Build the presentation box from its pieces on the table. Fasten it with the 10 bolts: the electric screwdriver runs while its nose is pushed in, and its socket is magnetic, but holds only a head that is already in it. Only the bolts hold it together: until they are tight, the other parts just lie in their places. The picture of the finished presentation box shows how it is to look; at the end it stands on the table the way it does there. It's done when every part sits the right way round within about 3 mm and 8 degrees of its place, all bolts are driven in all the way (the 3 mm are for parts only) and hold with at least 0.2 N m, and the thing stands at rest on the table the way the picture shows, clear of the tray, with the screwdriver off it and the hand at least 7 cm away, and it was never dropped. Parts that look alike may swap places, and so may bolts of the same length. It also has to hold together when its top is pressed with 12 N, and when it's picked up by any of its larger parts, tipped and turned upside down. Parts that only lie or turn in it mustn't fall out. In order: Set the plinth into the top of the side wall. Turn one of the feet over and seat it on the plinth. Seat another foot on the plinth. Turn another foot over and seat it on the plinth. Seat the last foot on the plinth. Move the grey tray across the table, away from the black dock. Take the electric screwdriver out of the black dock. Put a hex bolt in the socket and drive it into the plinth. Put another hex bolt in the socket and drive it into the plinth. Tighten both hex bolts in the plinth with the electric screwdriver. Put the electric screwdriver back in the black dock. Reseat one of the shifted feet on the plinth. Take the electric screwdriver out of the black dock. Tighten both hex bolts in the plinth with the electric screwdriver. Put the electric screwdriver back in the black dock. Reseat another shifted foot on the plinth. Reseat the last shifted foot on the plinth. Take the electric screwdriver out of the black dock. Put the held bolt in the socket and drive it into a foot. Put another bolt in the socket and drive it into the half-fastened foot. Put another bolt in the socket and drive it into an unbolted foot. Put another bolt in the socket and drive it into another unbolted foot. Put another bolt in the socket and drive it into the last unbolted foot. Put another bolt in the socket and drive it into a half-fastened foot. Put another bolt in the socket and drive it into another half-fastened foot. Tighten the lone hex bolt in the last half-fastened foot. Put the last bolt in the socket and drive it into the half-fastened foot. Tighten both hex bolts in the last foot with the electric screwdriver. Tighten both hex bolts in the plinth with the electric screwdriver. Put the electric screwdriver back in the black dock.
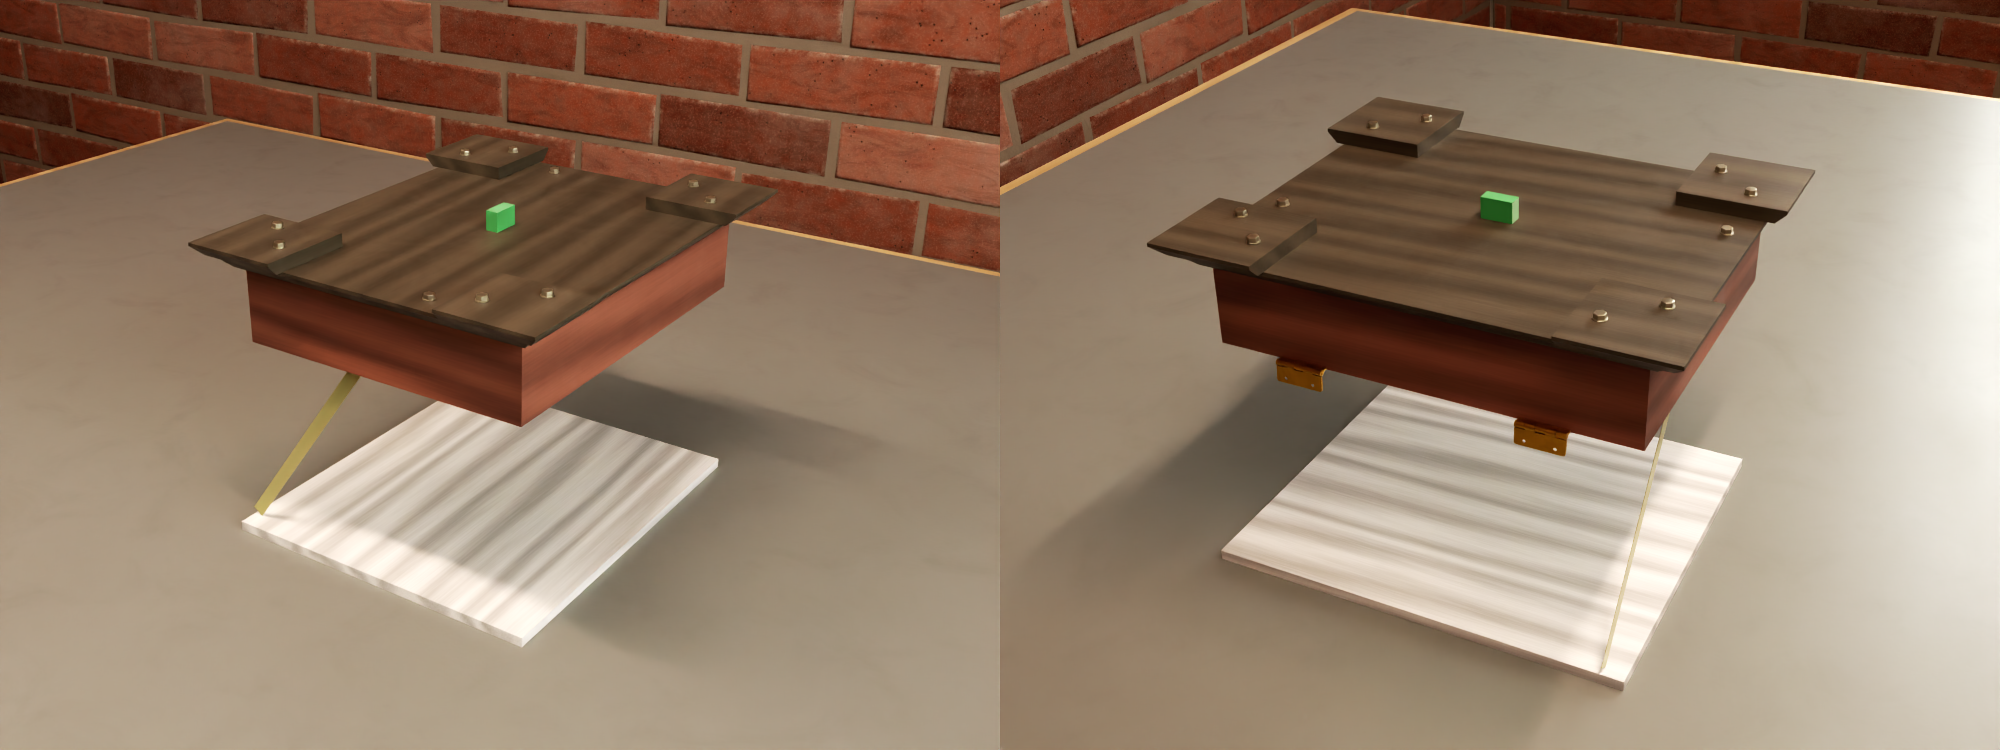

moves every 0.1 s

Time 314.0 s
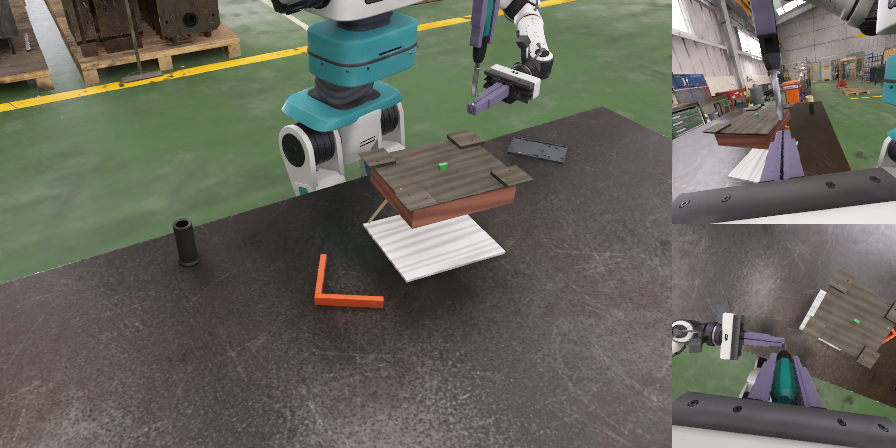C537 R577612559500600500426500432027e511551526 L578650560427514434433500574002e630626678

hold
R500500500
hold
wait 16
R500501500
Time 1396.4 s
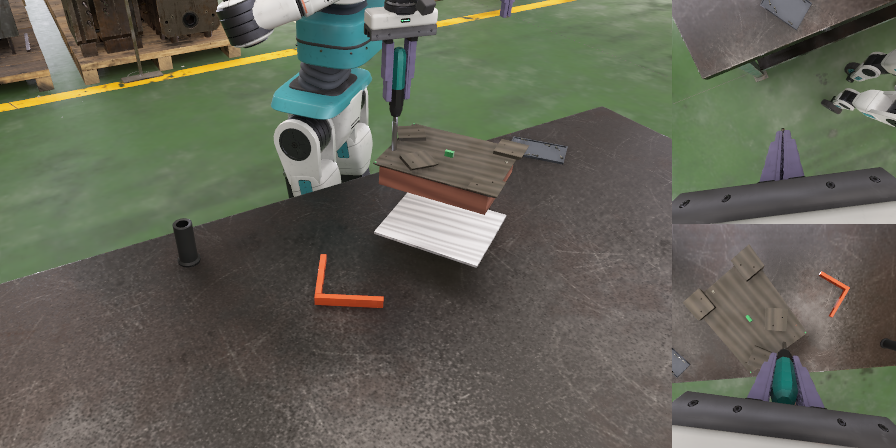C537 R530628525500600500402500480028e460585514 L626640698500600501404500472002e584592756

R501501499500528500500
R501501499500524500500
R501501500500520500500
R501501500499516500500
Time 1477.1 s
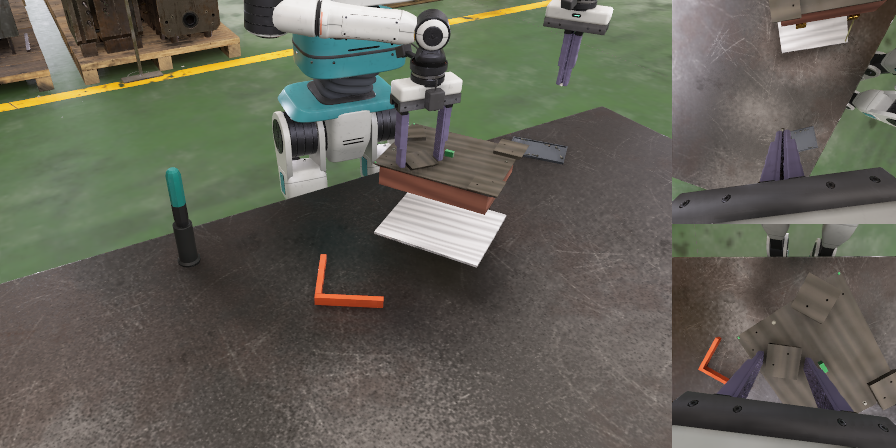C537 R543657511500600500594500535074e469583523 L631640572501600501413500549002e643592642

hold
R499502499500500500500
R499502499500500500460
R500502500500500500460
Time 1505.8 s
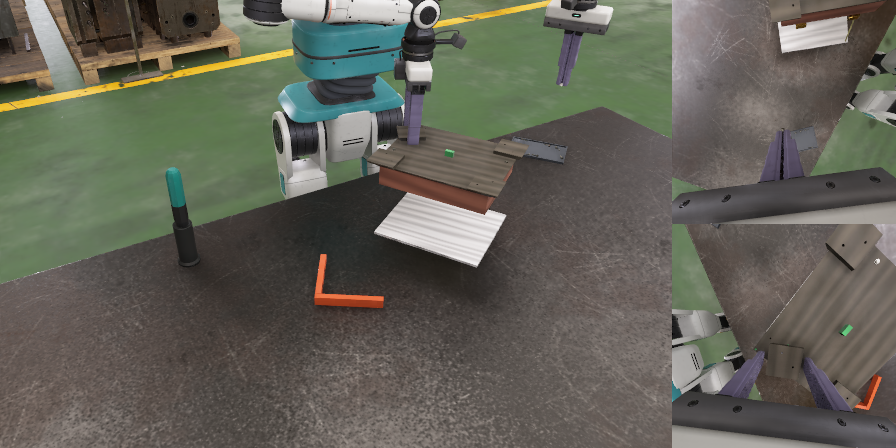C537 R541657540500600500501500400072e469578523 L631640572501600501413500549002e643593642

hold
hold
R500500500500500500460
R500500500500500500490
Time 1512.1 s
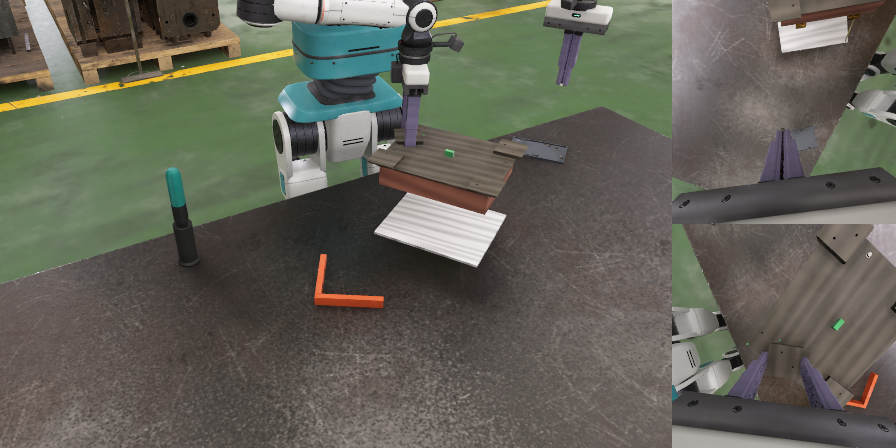C537 R539657536500600500501500400058e466579522 L631640572501600501413500549002e643593642

hold
hold
hold
hold
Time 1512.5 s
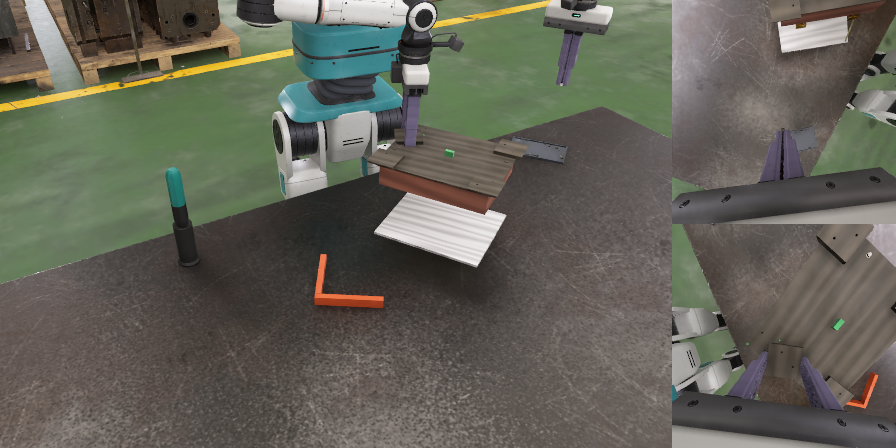C537 R539657536500600500501500400058e466579522 L631640572501600501413500549002e643593642

hold
R500500500
R501495500
R501488501
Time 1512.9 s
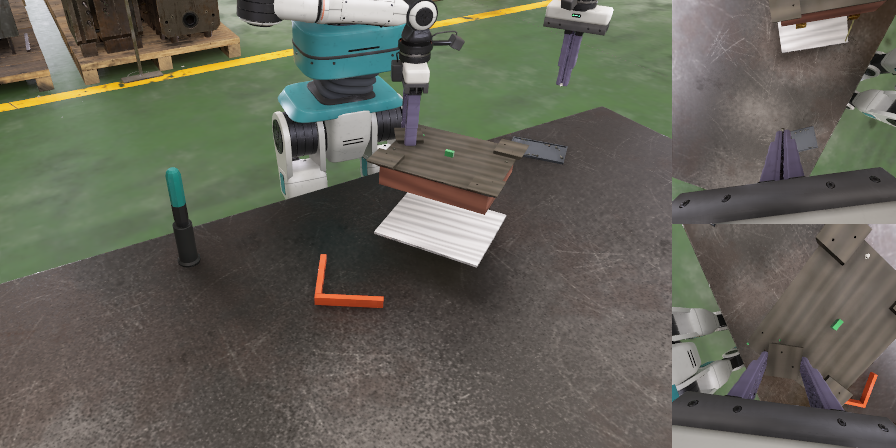C537 R540655536500600500501500400058e466578522 L631640572501600501413500549002e643593642

R501481502500501500500
R501480504500504500500
R502486508500509500500
R504492514500515500500
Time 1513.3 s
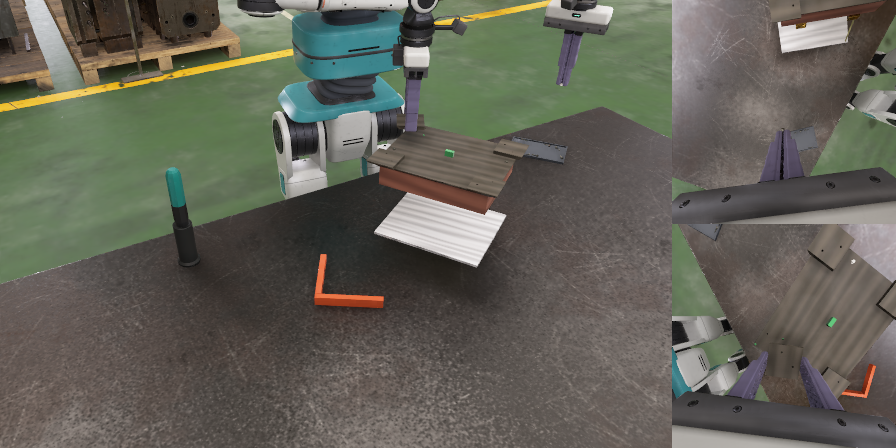C537 R540648539500600500491500400058e467574523 L631640572501600501413500549002e643593642

R505496518500520500500
R506500519500521500500
R507504518500521500500
R507508515500518500500
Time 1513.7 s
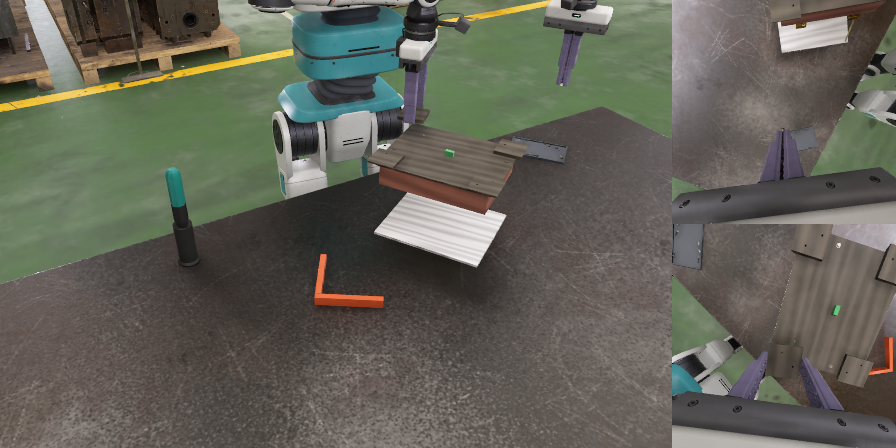C537 R543649547500600500460500408058e471573524 L631640572501600501413500549002e643593642

R504512511501512500500
R502513506501507500500
R500511501
R500508499
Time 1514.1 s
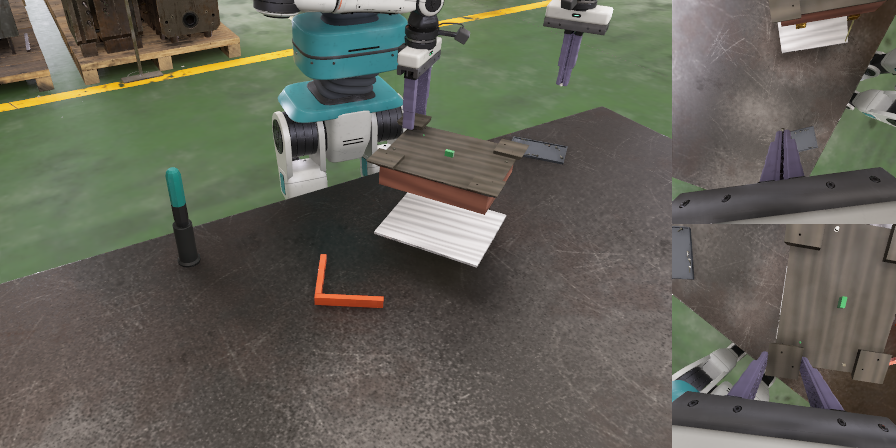C537 R544654549500600500452500412058e474575525 L631640572501600501413500549002e643593642

hold
hold
hold
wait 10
R501501499
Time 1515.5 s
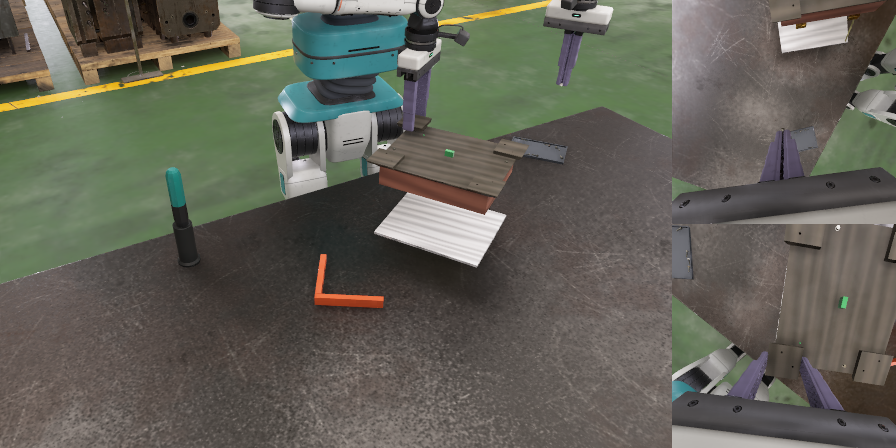C537 R544654549500600500452500412058e474576524 L631640572501600501413500549002e643593642

R503502498
R504503498
R504504498
R503504499
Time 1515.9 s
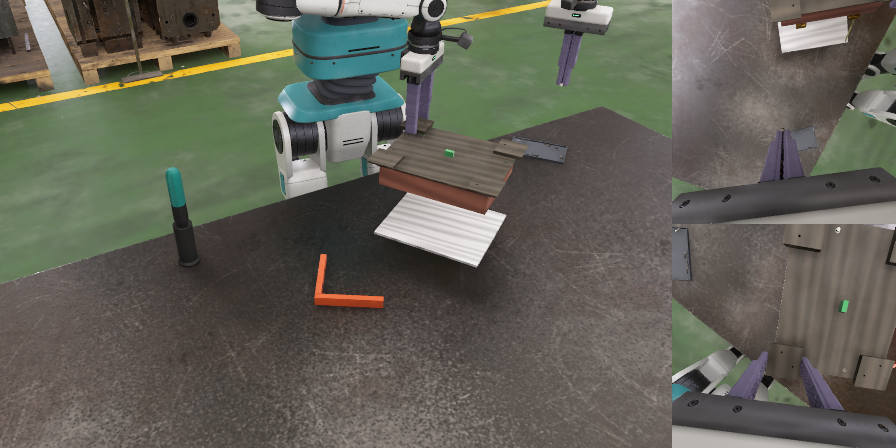C537 R545656548500600501452500412058e475577525 L631640572501600501413500549002e643593642

R502504499
R501503499
R501502499
hold
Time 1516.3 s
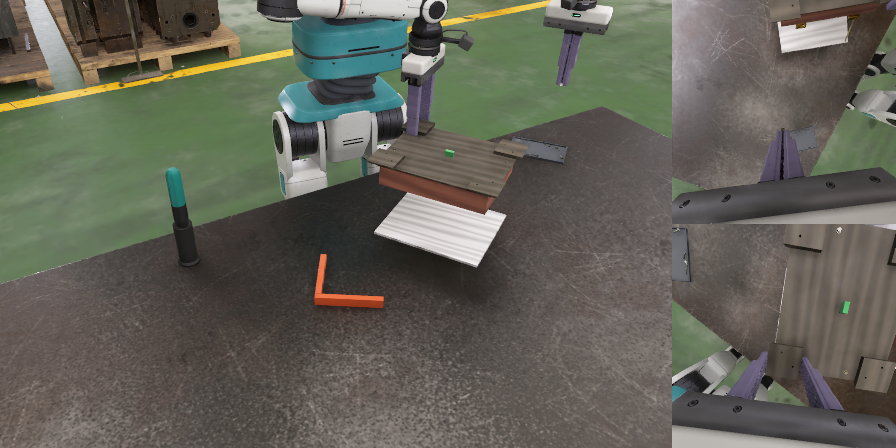C537 R546656548500600500452500412058e476577525 L631640572501600501413500549002e643593642

hold
R501502500
R501501501
R500501501500500500500
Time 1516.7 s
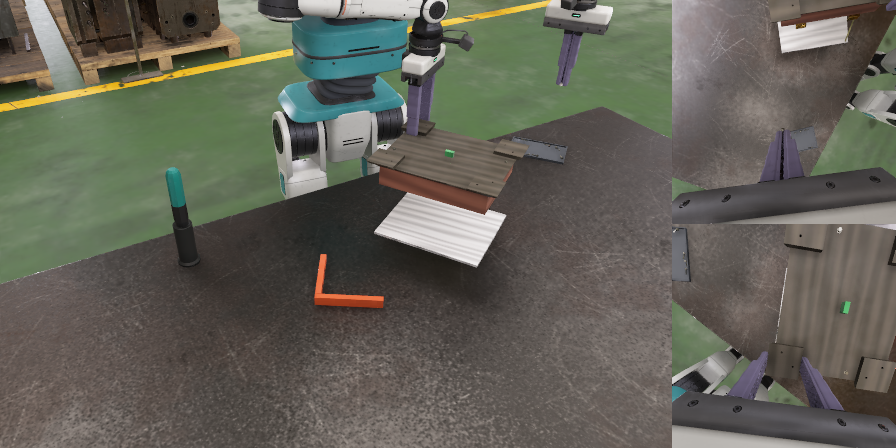C537 R546656548500600500452500412058e476577525 L631640572501600501413500549002e643593642

R499501501
hold
R498500500
hold
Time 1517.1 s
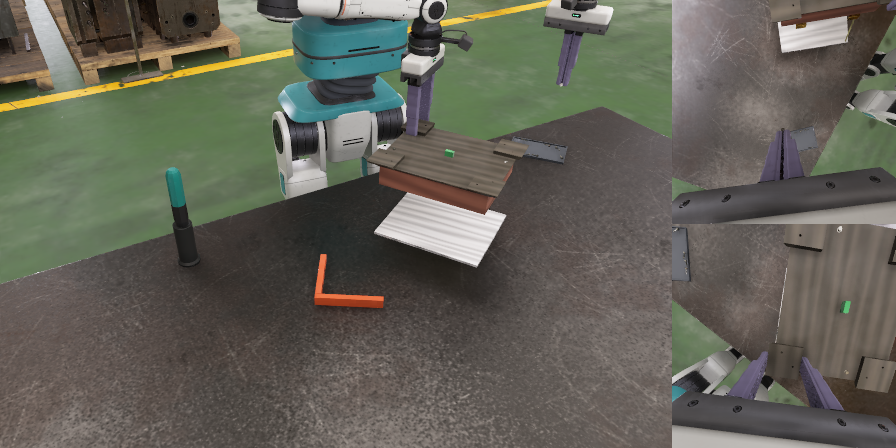C537 R546657548500600500452500412058e476577525 L631640572501600501413500549002e643593642

R499500499
R500501499
hold
R501501500
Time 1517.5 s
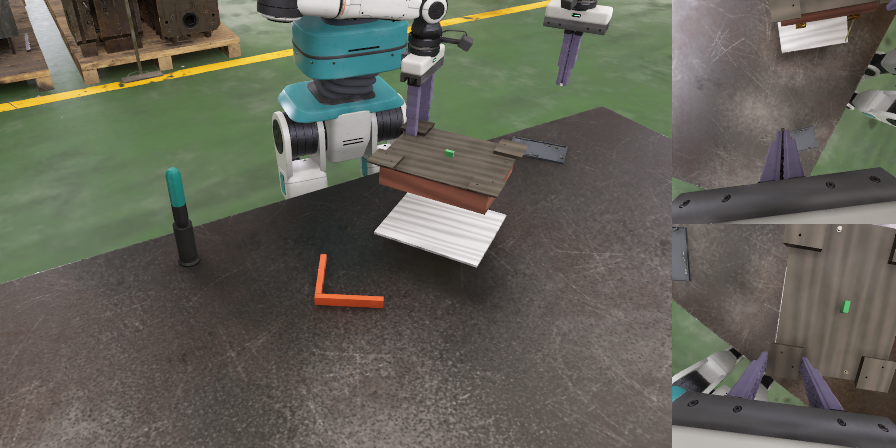C537 R546657548500600500452500412058e476577525 L631640572501600501413500549002e643593642

R501501501
hold
hold
hold
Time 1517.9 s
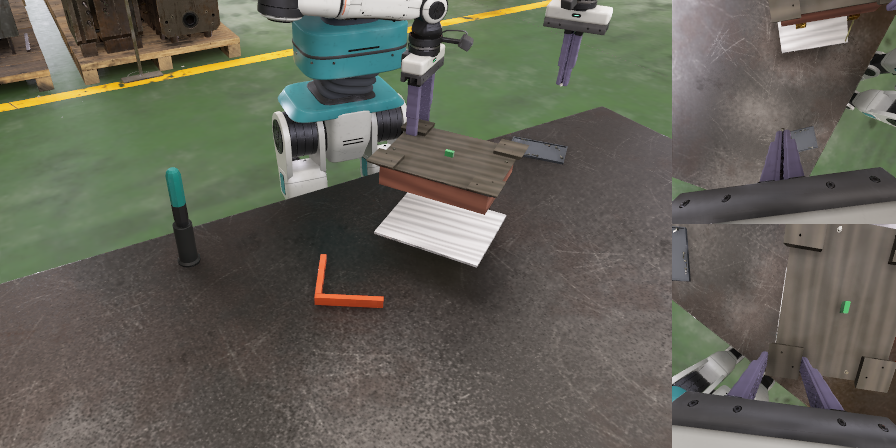C537 R546657548500600500452500412058e476577525 L631640572501600501413500549002e643593642

hold
hold
hold
hold
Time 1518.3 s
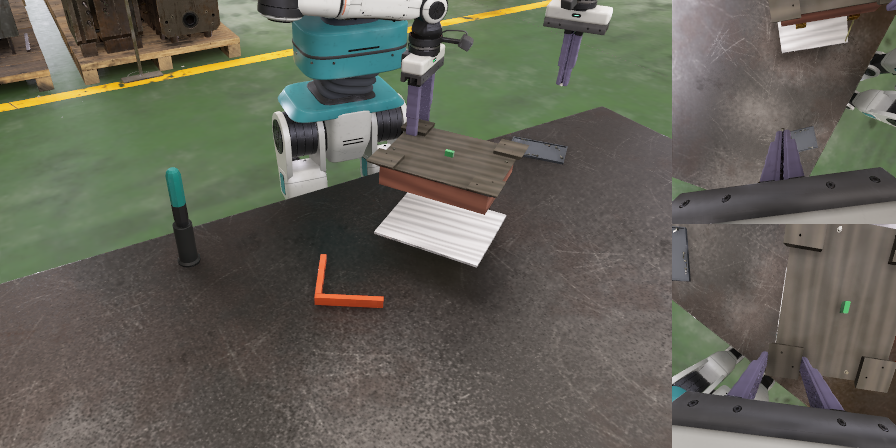C537 R546657548500600500452500412058e476577525 L631640572501600501413500549002e643593642

R500500500
R500500500500500500514
R500500500500500500512
hold
hold
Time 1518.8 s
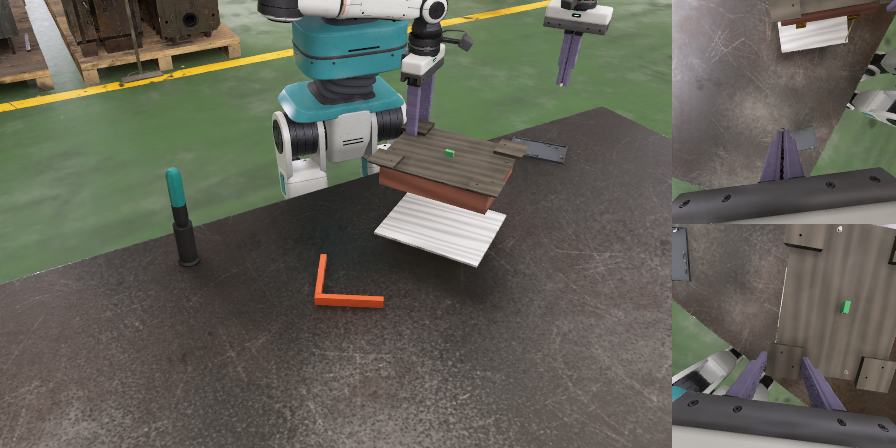C537 R546657548500600500452500412071e476577525 L631640572501600501413500549002e643593642

hold
R500495500
R500488499
R500484499
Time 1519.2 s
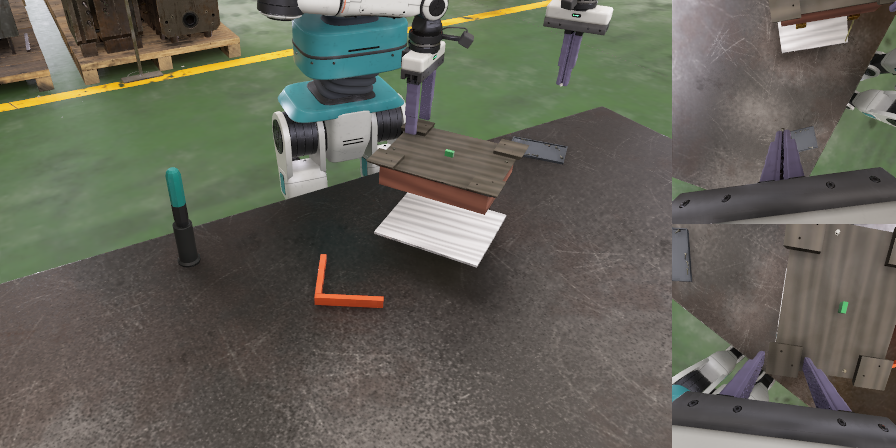C537 R546654548500600500452500412070e475576525 L631640572501600501413500549002e643593642

R500484501
R500489501
R500495500
hold
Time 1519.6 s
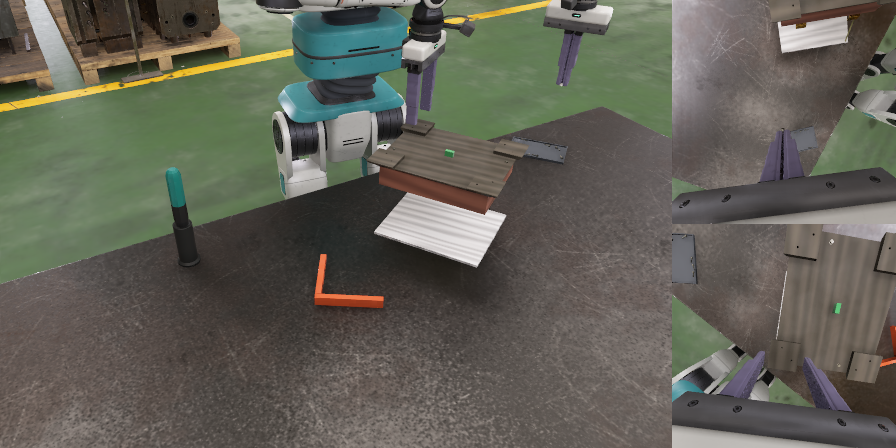C537 R546649548500600500452500412070e475574525 L631640572501600501413500549002e643593642

hold
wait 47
R500499500
R500496500
R499491499
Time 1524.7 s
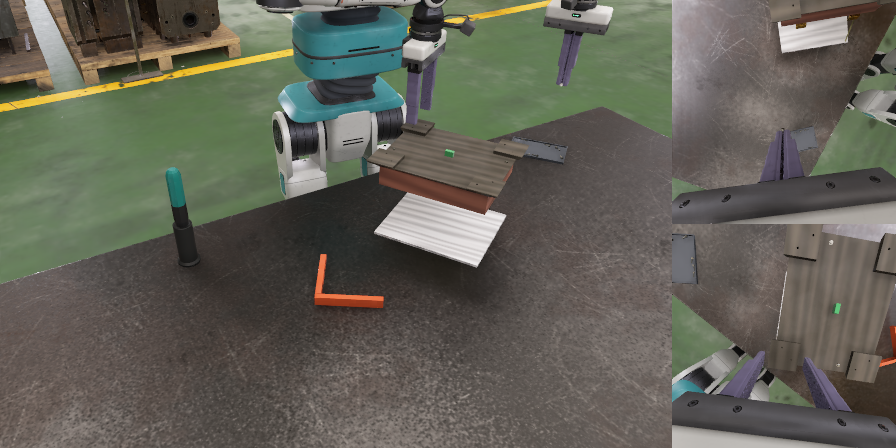C537 R546648548500600500452500412070e475573525 L631640572501600501413500549002e643593642

R494488497
R487488494500500500490
R476490489
R467493485e464493494
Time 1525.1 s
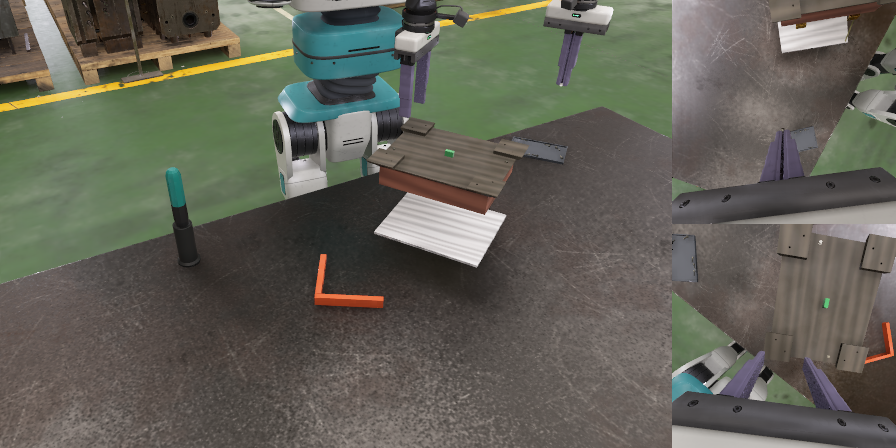C537 R540643546500600500452500412069e468571524 L631640572501600501413500549002e643593642

R459497481
R455500478
R452501477
R452500477
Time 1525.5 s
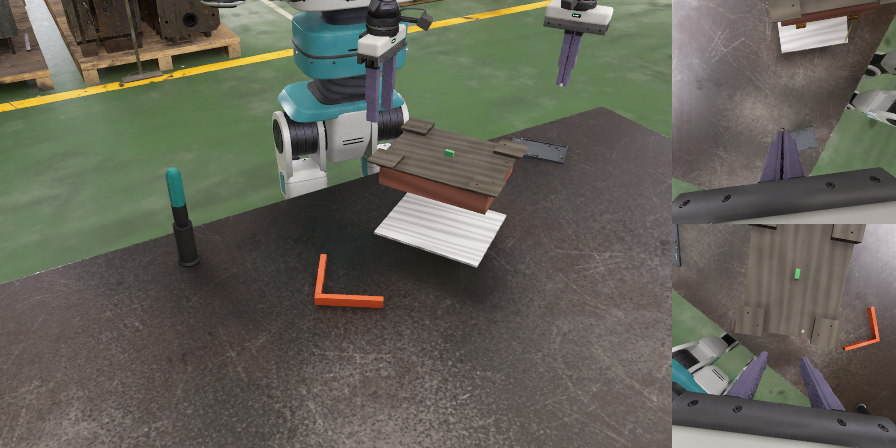C537 R520643536501600500452500412060e446571522 L631640572501600501413500549002e643593643

R454499477
R455499477
R455498477
R454498477e457502517
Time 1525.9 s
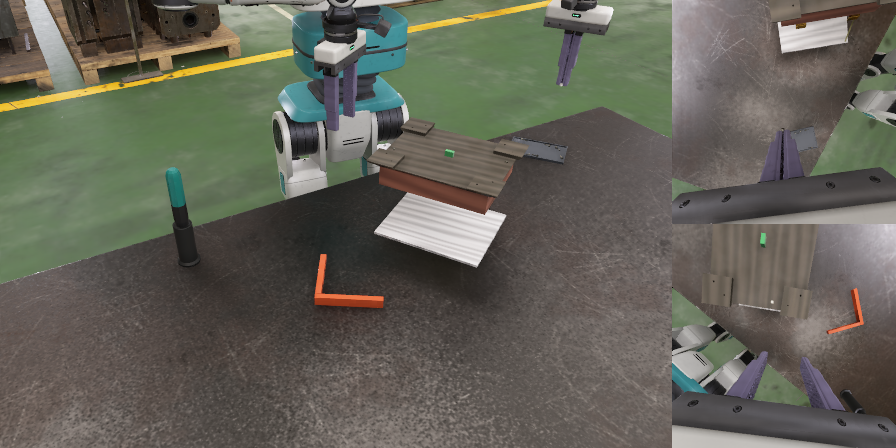C537 R500642526501600500452501412060e425573527 L631640572501600501413500549002e643593643

R454498477
R454497478
R456497477
R457497476
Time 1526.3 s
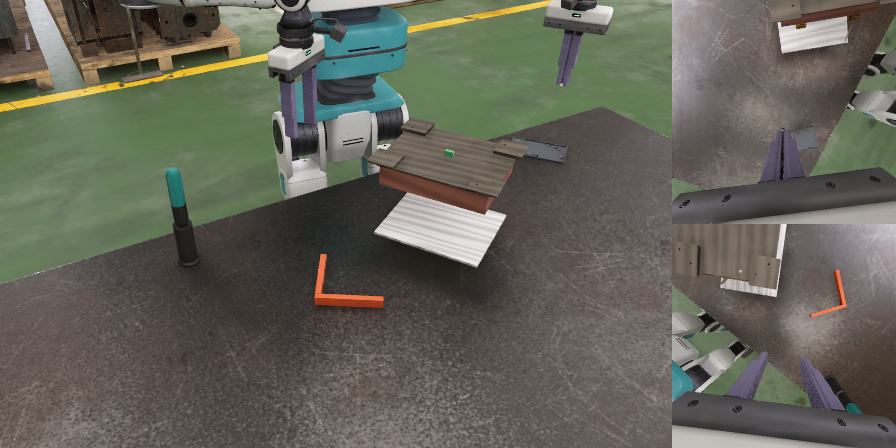C537 R480641516501600500452501412060e407575536 L631640572501600501413500549002e643593642

R455498476
R453499476e475503522
R453500477
R455500477
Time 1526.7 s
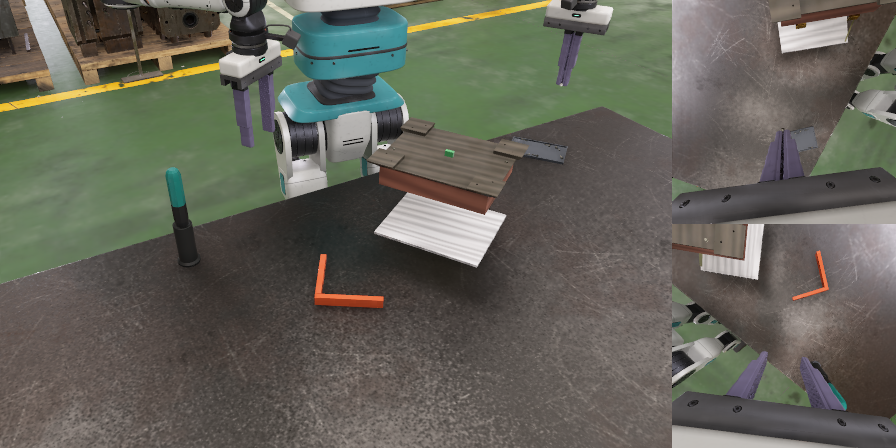C537 R459640505501600500452501412060e396578546 L631640572501600501413500549002e643593642

R455500477
R455499477
R455499478
R457500480
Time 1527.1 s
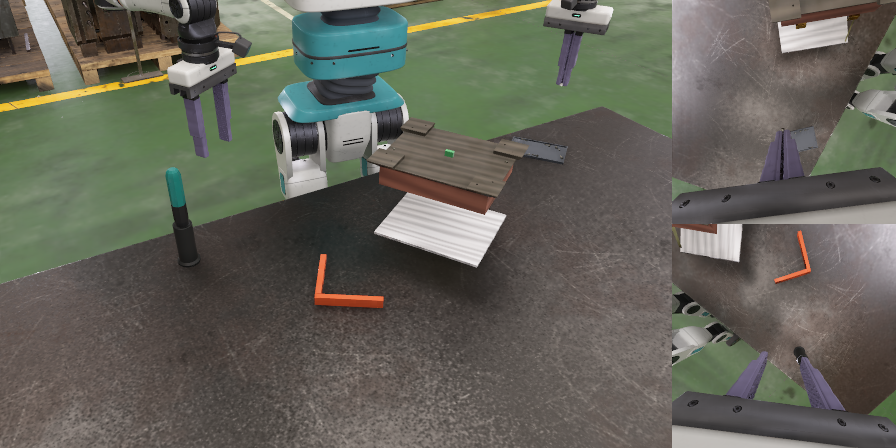C537 R439640495501600500452501412060e390580552 L631640572501600501413500549002e643593642

R461500482
R466499484
R475499488
R484499492
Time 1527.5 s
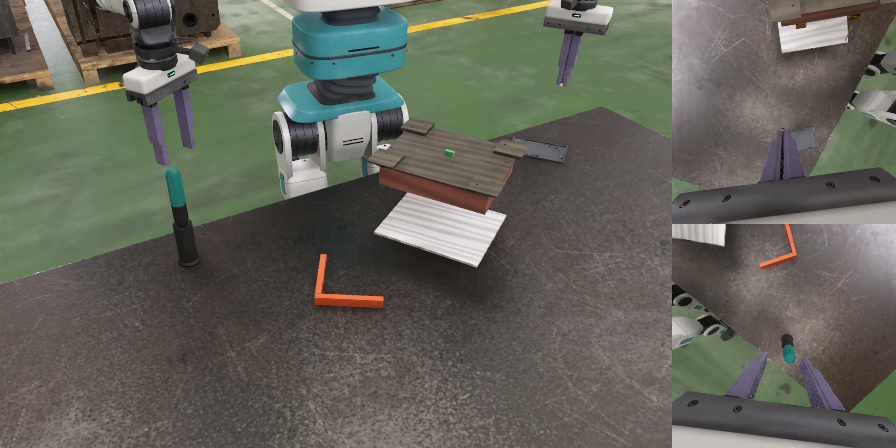C537 R424640489501600501452501412060e389581554 L631640572501600501413500549002e643593642

R492499495
hold
hold
hold
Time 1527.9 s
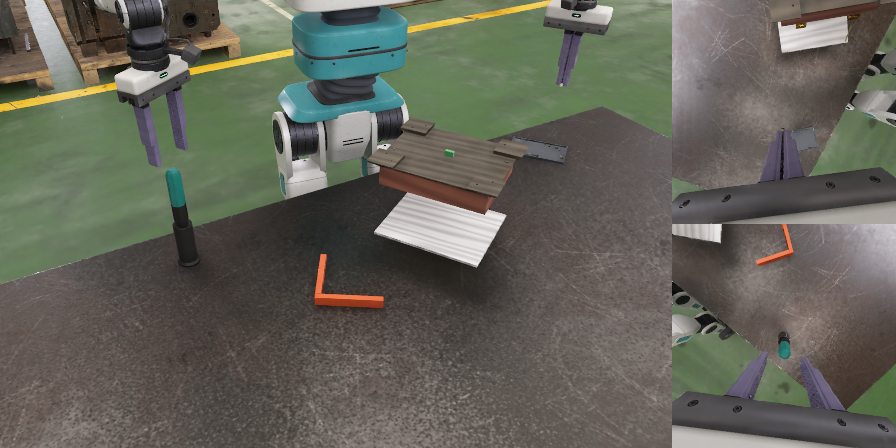C537 R422640487500600500452500412060e389581554 L631640572501600501413500549002e643593642

hold
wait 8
R500501500
R500504500
R500509500
